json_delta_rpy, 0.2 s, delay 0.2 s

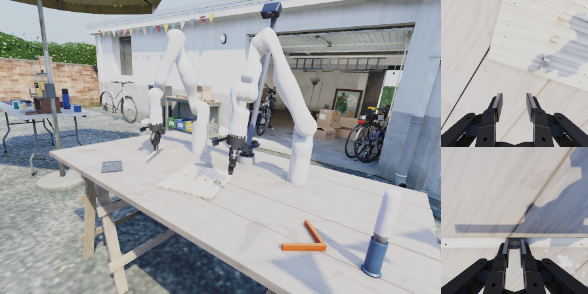R 312 -450 60, 0 -1 -100, -84 -55 0, 17. L 403 158 120, 5 -7 -100, -82 -57 0, 41. Camera 1170 656 466, -78 -57 -27, -60 80 6

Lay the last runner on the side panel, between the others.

{"right": {"position": {"x": 15.2, "y": 44.3, "z": 1.6}, "rotation": {"roll": 0.3, "pitch": -0.1, "yaw": -1.6}, "grip": 0.00}, "left": {"position": {"x": 4.7, "y": 42.9, "z": 16.6}, "rotation": {"roll": -1.0, "pitch": -0.9, "yaw": 5.4}, "grip": 0.56}}
